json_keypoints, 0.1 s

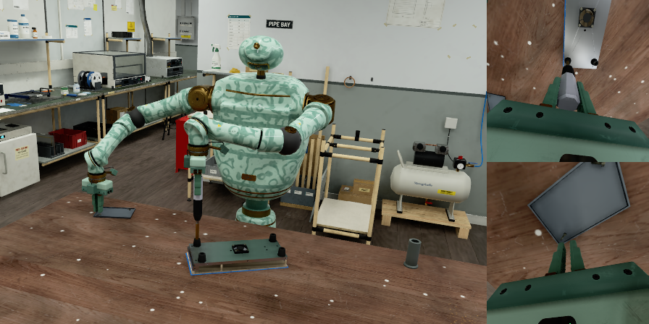R 354 -553 797, 0 0 -100, 2 100 0, 10. L 485 -76 1001, 0 1 -100, 93 36 0, 29. Base. Camera 1757 454 1515, -92 -27 -29, -30 95 5
{"right": {"points": [353.9, -552.6, 917.5, 354.0, -568.2, 797.5, 354.5, -538.0, 797.4]}, "left": {"points": [485.3, -77.2, 1120.7, 507.8, -66.9, 1000.8, 461.9, -84.6, 1000.7]}, "base": [0.0, 0.0, 0.000]}

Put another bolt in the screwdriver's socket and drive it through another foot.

{"right": {"points": [354.1, -552.6, 917.4, 354.2, -568.1, 797.5, 354.7, -537.9, 797.4]}, "left": {"points": [487.6, -75.7, 1121.2, 505.5, -67.7, 1001.2, 468.9, -81.9, 1001.2]}, "base": [0.0, 0.2, 0.000]}
